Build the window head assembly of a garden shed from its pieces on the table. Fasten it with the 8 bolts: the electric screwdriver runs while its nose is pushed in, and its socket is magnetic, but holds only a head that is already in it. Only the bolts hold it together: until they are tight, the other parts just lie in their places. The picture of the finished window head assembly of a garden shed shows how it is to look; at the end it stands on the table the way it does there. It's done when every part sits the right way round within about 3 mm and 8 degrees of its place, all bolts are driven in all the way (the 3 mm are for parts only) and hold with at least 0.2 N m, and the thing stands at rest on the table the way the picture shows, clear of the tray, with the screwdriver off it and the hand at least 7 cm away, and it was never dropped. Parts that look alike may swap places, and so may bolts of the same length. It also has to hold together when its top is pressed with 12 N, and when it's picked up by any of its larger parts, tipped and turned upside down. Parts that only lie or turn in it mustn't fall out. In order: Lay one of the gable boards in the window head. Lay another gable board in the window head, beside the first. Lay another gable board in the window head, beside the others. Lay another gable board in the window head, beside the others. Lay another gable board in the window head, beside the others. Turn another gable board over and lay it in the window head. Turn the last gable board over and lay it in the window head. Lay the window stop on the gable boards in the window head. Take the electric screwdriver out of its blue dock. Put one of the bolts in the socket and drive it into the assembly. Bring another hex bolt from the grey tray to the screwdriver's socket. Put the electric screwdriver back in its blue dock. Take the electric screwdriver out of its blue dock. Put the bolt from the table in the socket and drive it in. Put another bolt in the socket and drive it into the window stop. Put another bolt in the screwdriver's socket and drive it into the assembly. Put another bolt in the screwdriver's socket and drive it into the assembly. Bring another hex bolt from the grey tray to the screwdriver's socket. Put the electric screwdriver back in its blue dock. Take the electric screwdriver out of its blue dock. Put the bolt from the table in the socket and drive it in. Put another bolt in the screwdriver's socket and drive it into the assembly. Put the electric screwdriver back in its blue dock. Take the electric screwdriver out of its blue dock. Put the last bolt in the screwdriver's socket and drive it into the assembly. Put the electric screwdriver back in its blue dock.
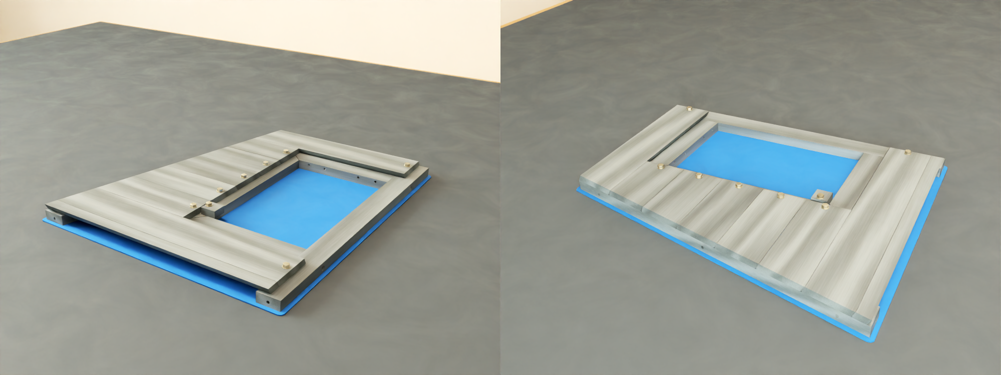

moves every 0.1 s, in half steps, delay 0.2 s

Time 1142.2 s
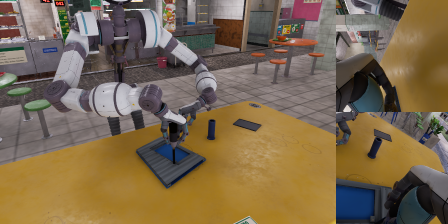C524 R505636478493600500594506533020t521532652i533568653m508578654e379588499 L522661558472555421594500466000t524449633i528434635m509445581e559602697

hold
hold
hold
hold
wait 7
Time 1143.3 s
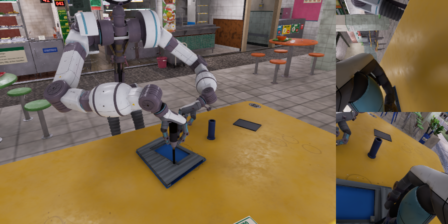C524 R505636478493600500594506533020t521532652i533567653m508578654e379588499 L522661558472555421594500466000t524449633i528434635m509445581e559602697

hold
hold
hold
hold
hold
hold
hold
hold
hold
hold
hold
hold
hold
hold
hold
hold
hold
hold
hold
hold
hold
Rt500529491
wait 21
R500496500
R500492500
R500482500
